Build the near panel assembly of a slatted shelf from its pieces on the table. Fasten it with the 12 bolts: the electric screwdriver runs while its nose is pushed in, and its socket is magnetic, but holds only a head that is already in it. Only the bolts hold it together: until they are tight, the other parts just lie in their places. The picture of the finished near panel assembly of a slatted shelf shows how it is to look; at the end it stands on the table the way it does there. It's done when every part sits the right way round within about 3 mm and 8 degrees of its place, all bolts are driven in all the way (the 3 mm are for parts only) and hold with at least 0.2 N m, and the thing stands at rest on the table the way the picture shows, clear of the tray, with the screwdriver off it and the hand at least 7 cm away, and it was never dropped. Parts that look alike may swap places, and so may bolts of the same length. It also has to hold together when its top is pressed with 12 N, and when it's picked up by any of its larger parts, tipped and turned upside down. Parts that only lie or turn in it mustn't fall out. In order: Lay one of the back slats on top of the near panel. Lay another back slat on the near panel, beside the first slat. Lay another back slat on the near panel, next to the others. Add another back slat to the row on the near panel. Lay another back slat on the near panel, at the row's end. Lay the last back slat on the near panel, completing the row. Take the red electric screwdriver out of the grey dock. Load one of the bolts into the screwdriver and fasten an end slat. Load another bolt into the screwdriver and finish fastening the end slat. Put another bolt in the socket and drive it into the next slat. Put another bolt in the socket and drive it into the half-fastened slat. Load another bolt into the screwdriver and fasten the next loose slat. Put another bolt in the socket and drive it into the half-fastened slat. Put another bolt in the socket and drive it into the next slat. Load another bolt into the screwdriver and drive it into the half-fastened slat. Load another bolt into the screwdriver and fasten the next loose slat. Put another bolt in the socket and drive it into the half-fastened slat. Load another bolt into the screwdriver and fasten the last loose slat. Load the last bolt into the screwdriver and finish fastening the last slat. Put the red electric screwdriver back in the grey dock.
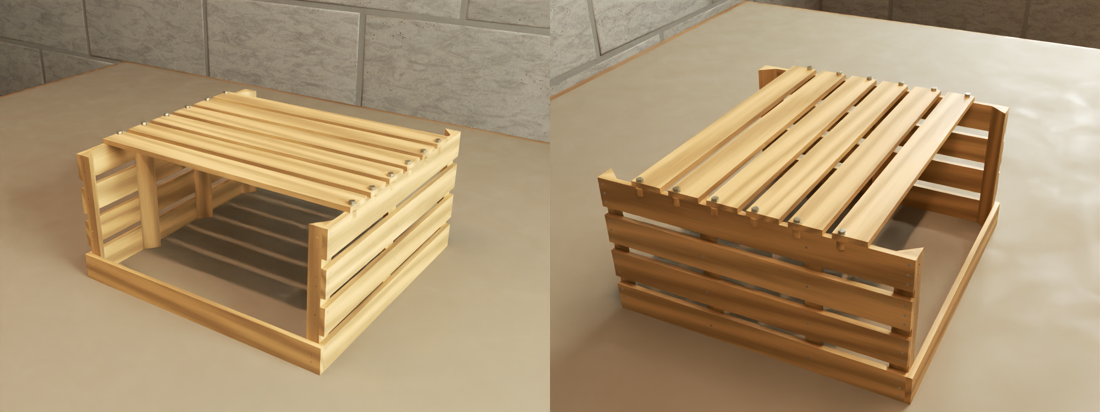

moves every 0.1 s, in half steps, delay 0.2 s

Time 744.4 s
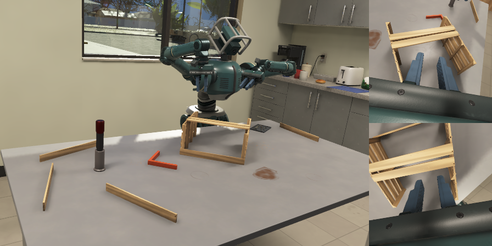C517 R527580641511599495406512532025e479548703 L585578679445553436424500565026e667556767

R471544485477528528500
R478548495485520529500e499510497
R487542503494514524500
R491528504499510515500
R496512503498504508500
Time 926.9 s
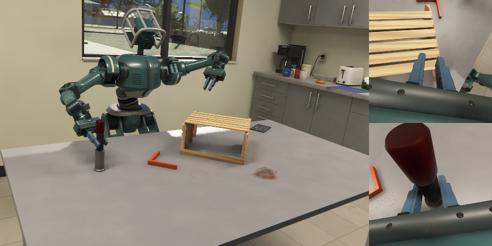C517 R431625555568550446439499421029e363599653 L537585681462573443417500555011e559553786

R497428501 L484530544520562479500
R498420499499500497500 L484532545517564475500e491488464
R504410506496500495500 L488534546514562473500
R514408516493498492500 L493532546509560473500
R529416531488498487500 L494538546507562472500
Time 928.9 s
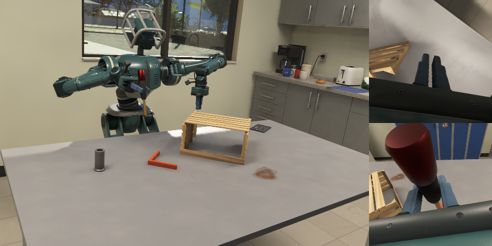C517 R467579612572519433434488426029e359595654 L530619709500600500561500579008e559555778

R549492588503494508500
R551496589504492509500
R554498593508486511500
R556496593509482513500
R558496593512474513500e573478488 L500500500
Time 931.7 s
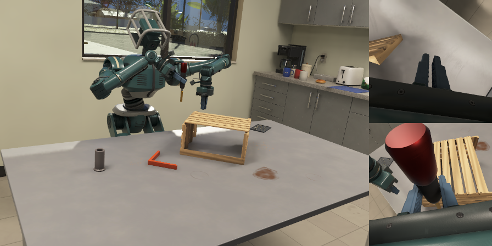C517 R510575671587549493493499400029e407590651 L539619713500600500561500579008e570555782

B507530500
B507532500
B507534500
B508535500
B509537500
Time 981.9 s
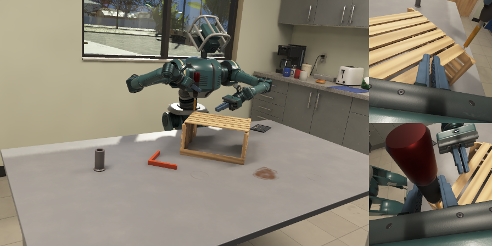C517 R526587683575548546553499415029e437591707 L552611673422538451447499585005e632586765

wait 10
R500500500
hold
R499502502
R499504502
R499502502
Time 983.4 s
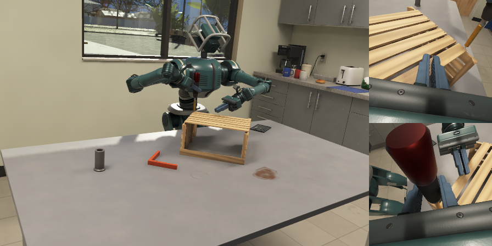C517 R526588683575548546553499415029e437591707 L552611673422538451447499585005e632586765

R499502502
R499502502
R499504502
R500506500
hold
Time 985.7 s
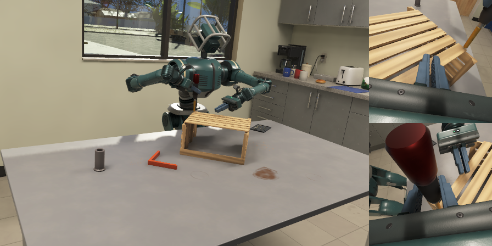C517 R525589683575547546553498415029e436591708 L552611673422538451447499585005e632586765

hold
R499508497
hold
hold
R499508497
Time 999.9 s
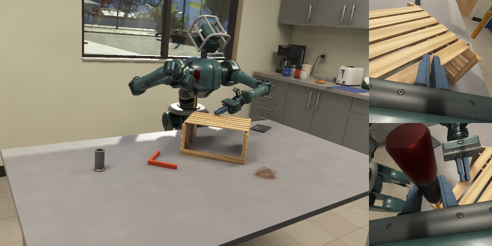C517 R526583683573548548556498417029e440592704 L552614673421538452447500585005e631588764

R546482510483538503500 L537480541508538479500
R561482513479540505500 L550490557508550475500
R570484517481536506500 L562498568508556471500
R572486521484530505500 L569504576505558469500e496462495
R575488525488524505500e560514452 L571510577502556470500
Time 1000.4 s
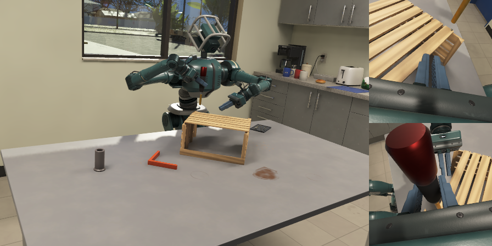C517 R538579685581556516529485406029e438588706 L561609683418554481477500597007e631581764

R580486527489522503500 L572514575500552473500e508474506
R583488527491522504500e599514438 L572520570498548474500
R583484527494520504500 L571518568493548474500e515474514
R585494527496516503500e609498450 L573528569493550474500
R588492525500516500500 L577524569490550475500
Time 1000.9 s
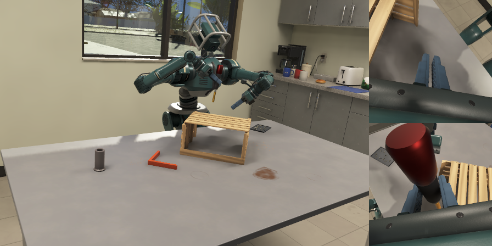C517 R558576692579560493509477403029e460590691 L580612702435574516524500597007e635574767

R588496529503512499500 L579528569488550476500
R587506531506508496500 L581534566485550477500
R584512529511506492500 L576534561484548478500
R583516531515504488500 L571534559483546480500
R575518529520502483500 L568536555481546484500
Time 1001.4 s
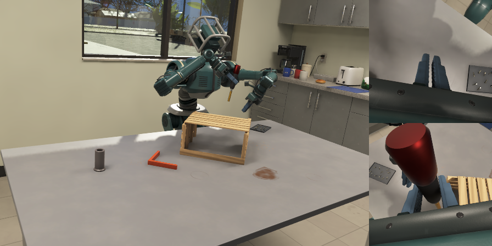C517 R582576700578560486498480402029e485588685 L601620720464588530565500576007e644571776

R564520524521502481500 L569540553480546486500
R545518516517504484500 L566546551478548486500e540504563
R530514511513504488500 L565550549477550488500
R515508505508502493500 L561550547475550492500
L554552548474550494500
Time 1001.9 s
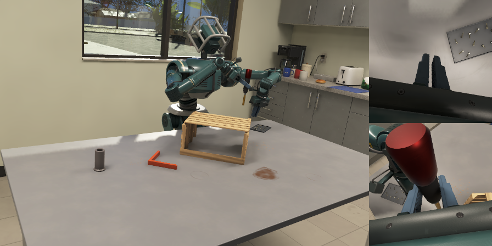C517 R599581706586551492493496400029e495596686 L619631734490597522591500541007e655572793

L544548541474548494500
L535542529479540496500
L525530517485528499500
L515518510491516500500
L506508505496508500500
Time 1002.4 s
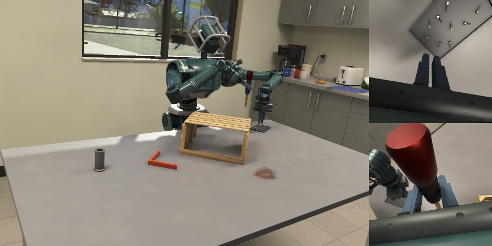C517 R600582706587550493493499400029e495597687 L631643744500600503600500500007e661577812

L504502502
hold
hold
hold
hold
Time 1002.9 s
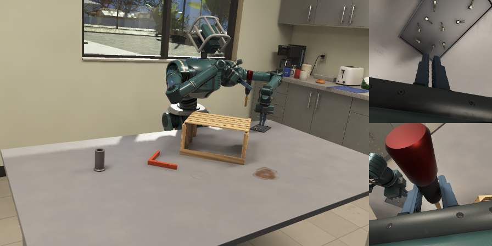C517 R600582706586550493493499400029e495597687 L633645745500600500600500495007e662578814

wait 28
L500504500500498500500
L502510501500496500500
L506522501500496500500
L507530499500494500500
L506532501500494500500e500506496
L502526501500496500500
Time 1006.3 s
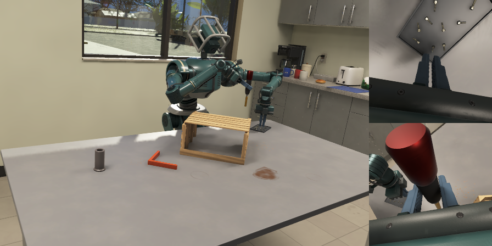C517 R600582706586550493493499400029e495597687 L633648745500600500600500497007e662580814

L502518501
L499514502
L500508500
L500506500
hold
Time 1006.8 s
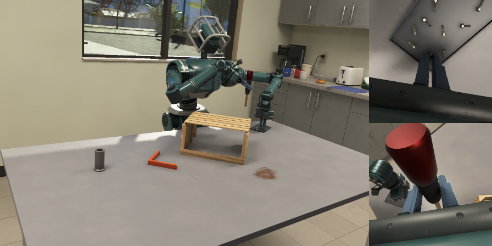C517 R600582706586550493493499400029e495597687 L634654746500600500600500500007e662581813

hold
L500500500
L500500500500500500493
hold
hold
hold
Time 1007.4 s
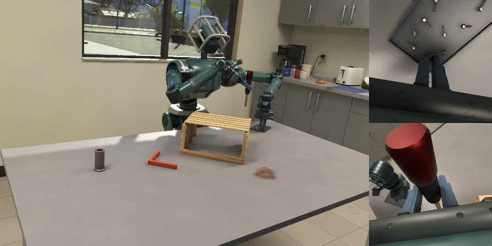C517 R600582706586550493493499400029e495597687 L634654746500600500600500500002e662581813

hold
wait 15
L498498499
L498492499501498498500
L499484497502494496500
L503478490506486492500
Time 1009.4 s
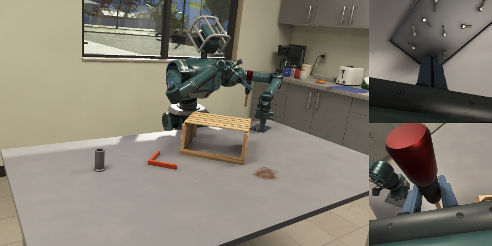C517 R600582706586550493493499400029e495597687 L634654745500600500600500500002e662581813

L506472480512474486500
L506468471517460480500
L506466467519448476500
L505466464518442478500
L501468462515438483500
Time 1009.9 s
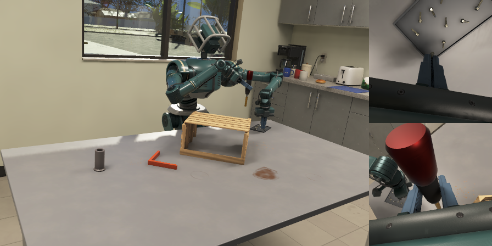C517 R600582706586550493492499400029e495597687 L635647741511599511596487524002e658577800

L495468462509434491500
L492468462504432497500
L490468463500432504500
L487470464496434512500
L482470464492436521500e500496500
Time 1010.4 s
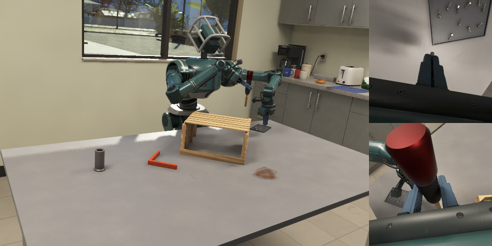C517 R600582706586550493493499400029e495597687 L634638730507596528565474572002e651575786

L479472467486438527500
L476474468484440532500
L472476468480442539500
L469474468477444545500
L465474471476450546500
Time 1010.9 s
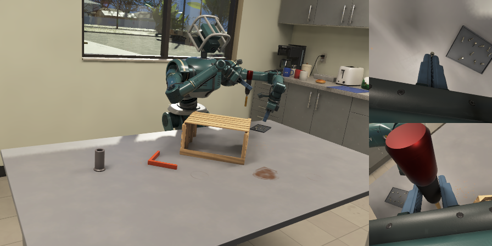C517 R600582706586550493493499400029e495596687 L629631721472595513517492598002e654577790

L464476473476456546500
L463478476476458548500
L463478479476460551500
L462478483478464552500
L455478484478466552500e507544553
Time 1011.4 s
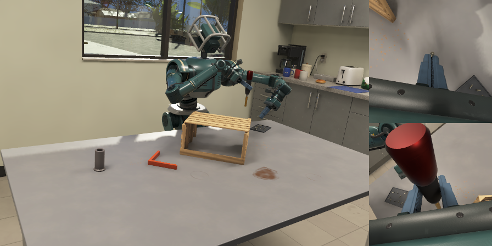C517 R600582706586550493493499400029e495596687 L620624714437573473472511595002e659587806

L448478487480466553500
L445480490484468550500
L442482491486472545500
L447484489489478535500
L454484485493486523500
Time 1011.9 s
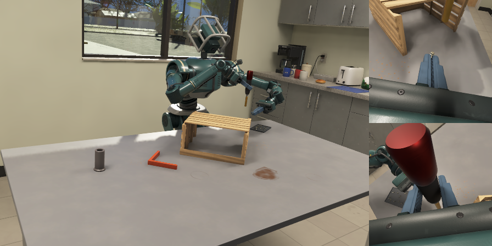C517 R600582706586550493493499400029e495596687 L607619711425532441440505580002e659600817

L467484485498494513500
L480486490
L492490494
hold
hold
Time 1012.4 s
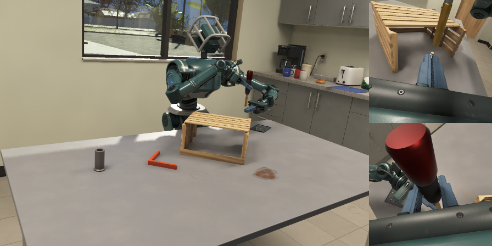C517 R600582706586550493493499400029e495596687 L598615707427518434433498574002e658603815

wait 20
L500498500
L498496499
L496494498
L493492496
L493490496
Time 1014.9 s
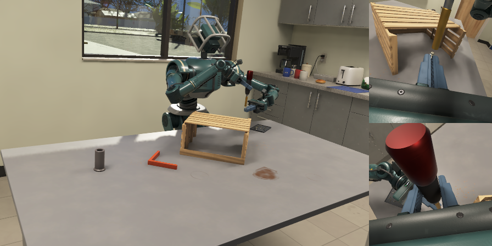C517 R600582706586550493493499400029e495596687 L597614707427518434433499574002e658602815

L496492498
L500496500
L502498501
L504496502
L504496505
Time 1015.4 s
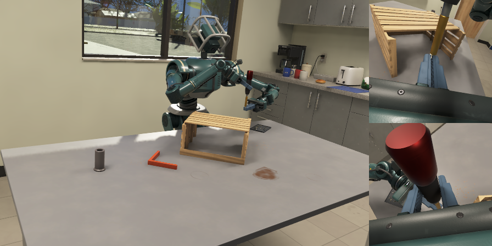C517 R600582706587550493493499400029e495596687 L596613706427518434433499574002e659601814

L503496504
R500502500500500500500 L500496500
hold
hold
L498494499
hold
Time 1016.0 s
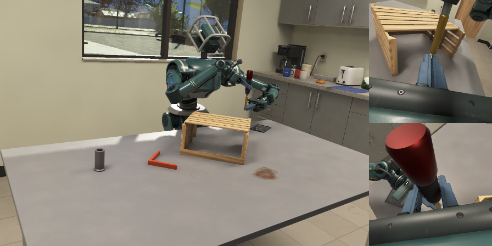C517 R600581706587549493493499400029e495596687 L597613707427519434433498574002e659601815

L498496499
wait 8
L499496502
hold
hold
L498496499
hold
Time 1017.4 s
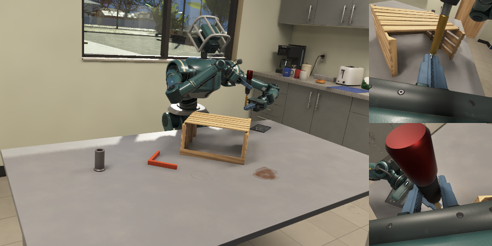C517 R600581706587549493493499400029e495596687 L597612707427519434433499574002e659601815

L496496498
R500500500500496500500 L498496499497504501500
R499498502500490500500 L500496500497510501500
R499500502501482498500 L502498501499518502500
R500500504500476500500 L501498503500524500500
R500502504501470503500 L500500500500528500500
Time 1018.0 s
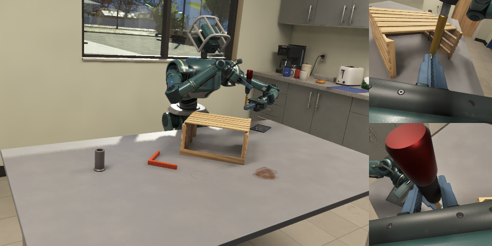C517 R600581706587549499500499400029e494597687 L597612707422518440438499579001e658602812

R499500506499466502500 L500498500500532500500
R499500506500466500500 L502500501500534500500
R499498506500466500500 L502500501500534500500
R497498505500466500500 L500500500500534500500
R497498505500466500500 L500500500500534500500
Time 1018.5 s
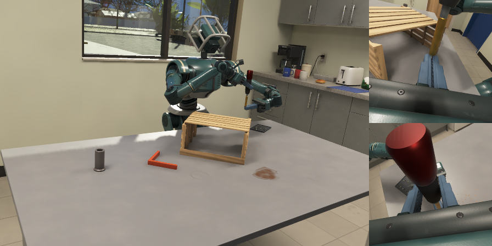C517 R600581708583549525529498404029e494598687 L597612707408519465464499593002e654604801

R495498504500468500500 L499502502500532500500
R496498503500470500500 L500502500500528500500
R497498501500478500500 L498502499500520500500e480486460
R500498500500486500500 L497502501500514500500
R500498500500498500500 L499500502500504500500
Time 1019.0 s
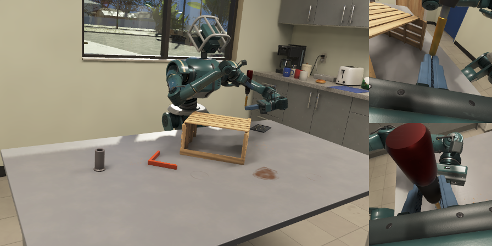C517 R599581709573549547554498416029e499599688 L597612706402518491490499600001e648601787

R501500498500508500500 L497500501500494500500
R501498498500516500500 L499500502500484500500
R503498499498524499500 L499500502500476500500
R504498497498530499500 L502500501500470500500
R503498495498534499500 L500500500500466500500
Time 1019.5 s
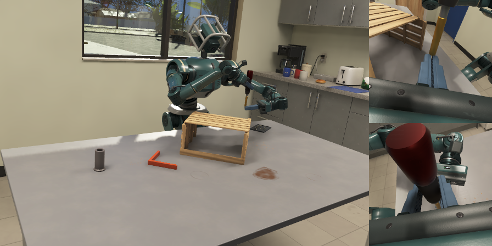C517 R600581708577550540547499412029e497599687 L597612707403518483482499598001e650602791

R503498495498534499500 L498498499500466500500
R503498495498534499500 L497498501500466500500
R503498495499534497500 L497498501500466500500
R501498494499534497500 L499498502500466500500
R501498494499532497500 L497498501500470500500
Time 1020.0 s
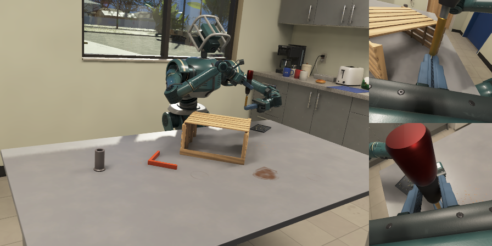C517 R600581707585550514517499402029e493596687 L597612707414518453452499588001e656603806

R500500496499528497500 L499498502500474500500
R500500496499520497500 L500498500499480502500
R499500497498514499500 L500498500499488502500
R499502497 L498498499500494500500
L500498500
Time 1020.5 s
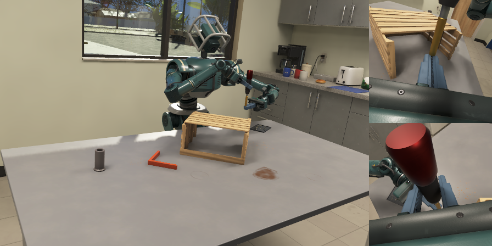C517 R600581706587549495495499400029e494595686 L596612707426518435434498575001e658602814

hold
hold
hold
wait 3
L499500502500500500515
L499500502500500500506
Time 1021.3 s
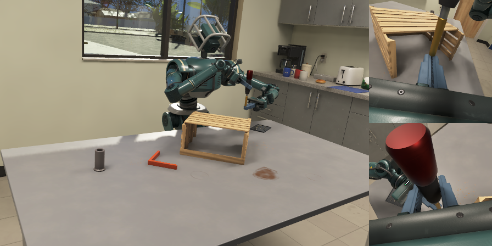C517 R600581706587549495494499400029e494595686 L596612707427518435433499575001e658601814

hold
hold
L500500500
L500502500
L500504500
L499508502
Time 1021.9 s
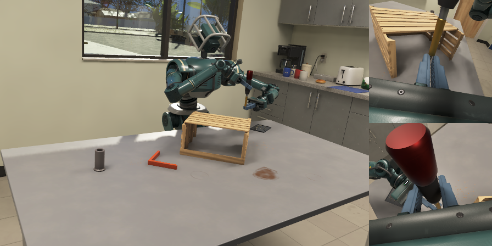C517 R600582706587549494494498400029e494595686 L596612707427518435433499575004e658601814

L499512502
L499518502
L499518502
L502514501
L503508499
